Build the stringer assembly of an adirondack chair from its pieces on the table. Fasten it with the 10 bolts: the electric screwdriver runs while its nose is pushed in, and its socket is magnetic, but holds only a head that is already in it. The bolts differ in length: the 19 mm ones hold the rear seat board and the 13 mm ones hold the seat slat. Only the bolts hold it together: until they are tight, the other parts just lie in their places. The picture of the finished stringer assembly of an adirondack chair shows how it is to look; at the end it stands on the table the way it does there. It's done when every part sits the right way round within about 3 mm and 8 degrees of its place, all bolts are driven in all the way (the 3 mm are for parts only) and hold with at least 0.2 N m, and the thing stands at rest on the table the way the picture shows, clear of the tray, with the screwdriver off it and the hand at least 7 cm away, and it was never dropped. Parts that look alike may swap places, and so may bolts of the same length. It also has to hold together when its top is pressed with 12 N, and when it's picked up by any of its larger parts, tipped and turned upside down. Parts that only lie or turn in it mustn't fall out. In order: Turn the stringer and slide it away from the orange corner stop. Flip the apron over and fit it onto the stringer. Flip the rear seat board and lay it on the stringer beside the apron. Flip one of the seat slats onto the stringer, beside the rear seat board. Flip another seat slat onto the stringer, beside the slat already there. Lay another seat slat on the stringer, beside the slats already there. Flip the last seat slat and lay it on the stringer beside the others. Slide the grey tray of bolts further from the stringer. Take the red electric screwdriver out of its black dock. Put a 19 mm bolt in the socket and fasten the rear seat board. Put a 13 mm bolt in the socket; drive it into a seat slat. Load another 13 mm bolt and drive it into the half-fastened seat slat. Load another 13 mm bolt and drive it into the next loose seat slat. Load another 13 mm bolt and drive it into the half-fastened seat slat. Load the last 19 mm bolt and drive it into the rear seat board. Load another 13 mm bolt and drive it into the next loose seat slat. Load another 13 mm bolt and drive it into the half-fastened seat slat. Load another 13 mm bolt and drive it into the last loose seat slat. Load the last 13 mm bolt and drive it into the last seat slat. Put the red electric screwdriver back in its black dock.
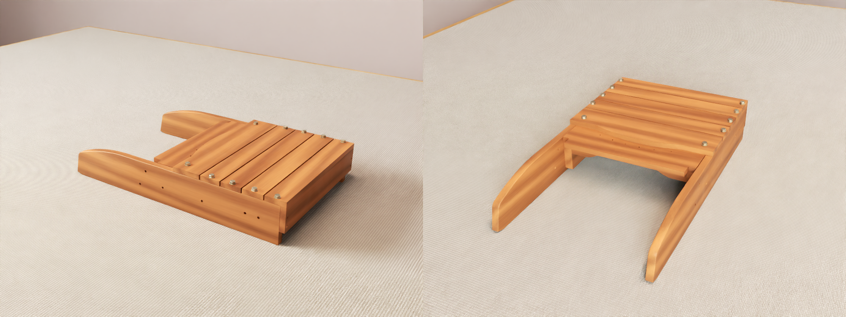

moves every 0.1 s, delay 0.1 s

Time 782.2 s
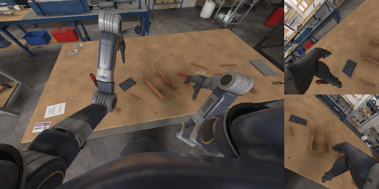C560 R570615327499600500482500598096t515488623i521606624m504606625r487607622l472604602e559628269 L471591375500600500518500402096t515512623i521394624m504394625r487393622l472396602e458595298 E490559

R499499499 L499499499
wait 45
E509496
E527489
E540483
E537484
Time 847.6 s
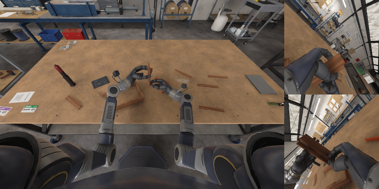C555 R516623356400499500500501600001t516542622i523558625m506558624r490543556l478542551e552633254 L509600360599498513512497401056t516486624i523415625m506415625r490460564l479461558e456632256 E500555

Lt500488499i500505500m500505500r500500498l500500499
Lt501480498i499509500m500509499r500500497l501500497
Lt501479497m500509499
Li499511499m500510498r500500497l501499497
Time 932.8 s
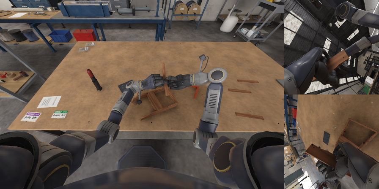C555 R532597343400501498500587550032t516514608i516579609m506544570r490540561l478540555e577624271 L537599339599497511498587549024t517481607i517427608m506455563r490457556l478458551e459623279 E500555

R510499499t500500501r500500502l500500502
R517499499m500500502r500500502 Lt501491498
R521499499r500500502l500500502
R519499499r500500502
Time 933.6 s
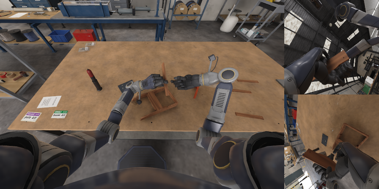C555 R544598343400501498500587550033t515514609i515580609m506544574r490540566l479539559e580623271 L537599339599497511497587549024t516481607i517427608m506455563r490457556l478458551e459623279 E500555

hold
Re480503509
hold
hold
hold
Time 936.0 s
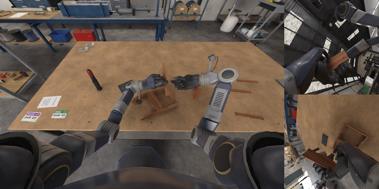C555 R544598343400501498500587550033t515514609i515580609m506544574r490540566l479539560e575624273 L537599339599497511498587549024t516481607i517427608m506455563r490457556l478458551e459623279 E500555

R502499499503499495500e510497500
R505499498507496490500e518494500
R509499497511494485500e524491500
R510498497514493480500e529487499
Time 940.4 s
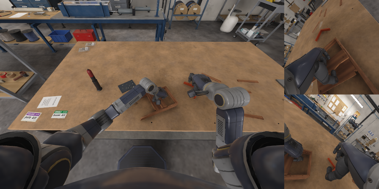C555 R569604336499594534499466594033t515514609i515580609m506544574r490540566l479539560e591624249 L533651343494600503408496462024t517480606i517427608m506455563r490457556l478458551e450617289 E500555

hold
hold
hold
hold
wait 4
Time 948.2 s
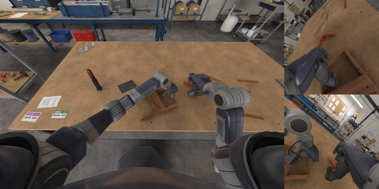C555 R569604336499594534499466594033t515514609i515580609m506544574r490540566l479539560e591624249 L553648352494600503407496463033t516486609i515420610m506456574r490460566l479461559e467606298 E500555

hold
Le506505494
hold
hold
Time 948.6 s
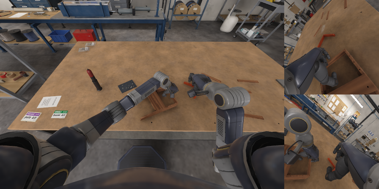C555 R569604336499594534499466594033t515514609i515580609m506544574r490540566l479539560e591624249 L553648352495600503407496463033t516486609i515420610m506456574r490460566l479461559e468606297 E500555

hold
hold
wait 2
L495497498501499500500
L488495497501497499500
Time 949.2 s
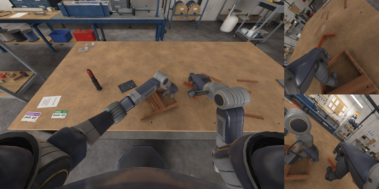C555 R569604336499594534499466594033t515514609i515580609m506544574r490540566l479539560e591624249 L552648352494600504407496463033t516486609i515420610m506456574r490460566l479461559e469607296 E500555

L478492496501494498500
L468489495502491498500
L461485494503489498500
L458483493503488497500
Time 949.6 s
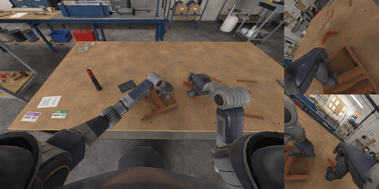C555 R569604336499594534499466594033t515514609i515580609m506544574r490540566l479539560e591624249 L542644350496600506412500453033t516486609i515420610m506456574r490460566l479461559e461613292 E500555

L456483493503488497500
L455483493503487498500
L455483493503487498500
L455484493503488498500
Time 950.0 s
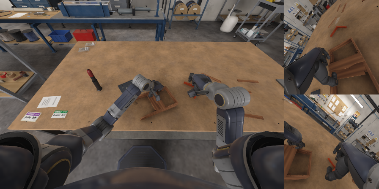C555 R569604336499594534499466594033t515514609i515580609m506544574r490540566l479539560e591624249 L523636348500599511422507437033t516486609i515420610m506456574r490460566l479461559e451622282 E500555

L455484493503488497500
L454483492502487497500
L454483492502487498500
L455484493503487498500
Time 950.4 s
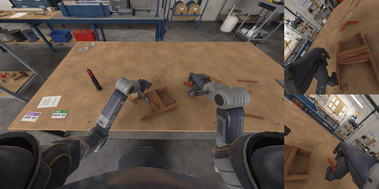C555 R569604336499594534499466594033t515514609i515580609m506544574r490540566l479539560e591624249 L503629345502599516436513424033t516486609i515420610m506456574r490460566l479461559e446627271 E500555

L455484493503487498500
L455484493503488498500
L455484493503488497500
L455483493503487497500
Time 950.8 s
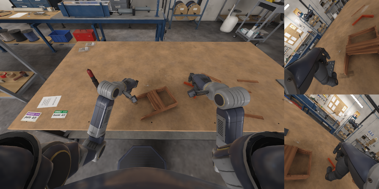C555 R569604336499594534499466594033t515514609i515580609m506544574r490540566l479539560e591624249 L484622342503598521452520414033t516486609i515420610m506456574r490460566l479461559e444631261 E500555

L455483493503487498500
L456483494503488498500
L456483494503488497500
L456483493503487497500
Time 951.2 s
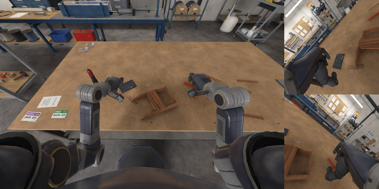C555 R569604336499594534499466594033t515514609i515580609m506544574r490540566l479539560e591624249 L464614339502596527471526408033t516486609i515420610m506456574r490460566l479461559e444632255 E500555

L456483493503487497500
L456484493503487498500
L459485493503489498500
L464486494502490498500
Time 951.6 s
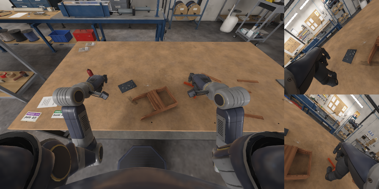C555 R569604336499594534499466594033t515514609i515580609m506544574r490540566l479539560e591624249 L445607337501595532490531406033t516486609i515420610m506456574r490460566l479461559e443632255 E500555

L472489496502492498500
L481493497501494499500
L491496498
L497498498500499500500
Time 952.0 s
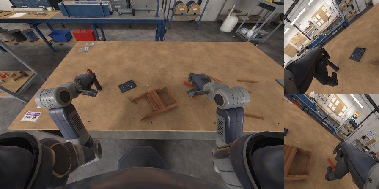C555 R569604336499594534499466594033t515514609i515580609m506544574r490540566l479539560e591624249 L435603335500594534501534406033t516486609i515420610m506456574r490460566l479461559e441631257 E500555

L499500499
hold
hold
Re495502501
Re485507504
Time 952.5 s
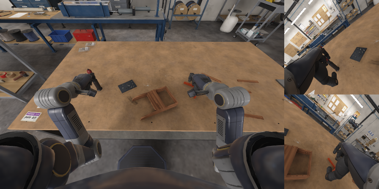C555 R569604336499594534499466594033t515514609i515580609m506544574r490540566l479539560e591624249 L434603335500594534501534406033t516486609i515420610m506456574r490460566l479461559e440631257 E500555

Re477510507
Re476510508
Re478508508
Re480507507
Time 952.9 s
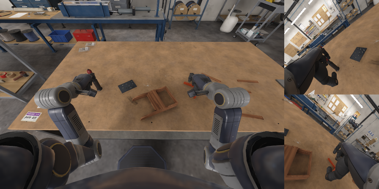C555 R569604336499594534499466594033t515514609i515580609m506544574r490540566l479539560e583627251 L434603335500594534501534406033t516486609i515420610m506456574r490460566l479461559e441631257 E500555

Re481506507
Re483504506
hold
hold
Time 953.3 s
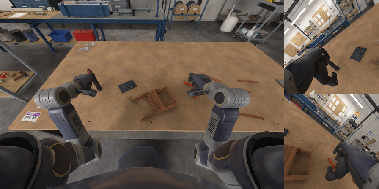C555 R569604336499594534499466594033t515514609i515580609m506544574r490540566l479539560e574630254 L434603335500594534501534406033t516486609i515420610m506456574r490460566l479461559e441631257 E500555

hold
hold
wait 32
B500497500
B499489500
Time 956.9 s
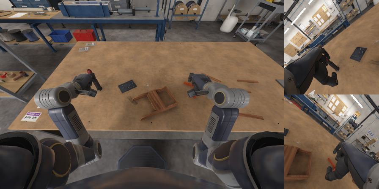C555 R569604336499594534499466594033t515514609i515580609m506544574r490540566l479539560e574630254 L434603335500594534501534406033t516486609i515420610m506456574r490460566l479461559e441631257 E500555

B497478500
B495467500
B494458500
B493450499
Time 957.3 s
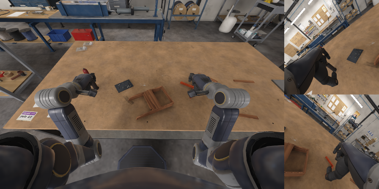C555 R572602334500594534500466594033t515514609i515580609m506544574r490540566l479539560e574628252 L437602334501594534500534406033t516486609i515420610m506456574r490460566l479461559e441630256 E500555

B492443499
B491439500
B491436500
B491435499
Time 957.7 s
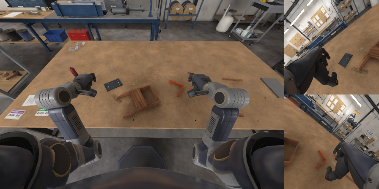C555 R570607337500594534500466594033t515514609i515580609m506544574r490540566l479539560e571633255 L435607337500594534500534406033t516486609i515420610m506456574r490460566l479461559e438635259 E500555

B491435499
B491438500
B492443500
B493449500
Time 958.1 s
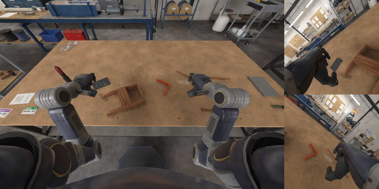C555 R568606337500594534501466594033t515514609i515580609m506544574r490540566l479539560e568632256 L434605339500594534499534406033t516486609i515420610m506456574r490460566l479461559e435633261 E500555

B494457500
B495466500
B497476499
B498487500
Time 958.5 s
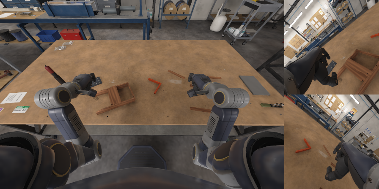C555 R567605336500594534501466594033t515514609i515580609m506544574r490540566l479539560e569630254 L433604338500594534499534406033t516486609i515420610m506456574r490460566l479461559e436632259 E500555

hold
hold
hold
hold
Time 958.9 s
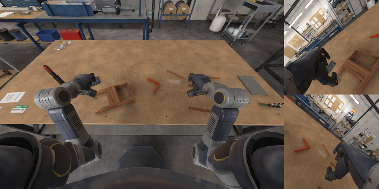C556 R568605331500594534500466594033t515514609i515580609m506544574r490540566l479539560e573631249 L433605332500594534500534406033t516486609i515420610m506456574r490460566l479461559e439632253 E500555

hold
hold
hold
hold
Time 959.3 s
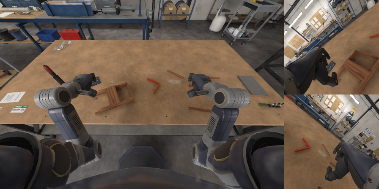C556 R569605331500594534500466594033t515514609i515580609m506544574r490540566l479539560e573631249 L434604332500594534500534406033t516486609i515420610m506456574r490460566l479461559e439632253 E500555

hold
hold
hold
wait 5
Rt500501498i500498498
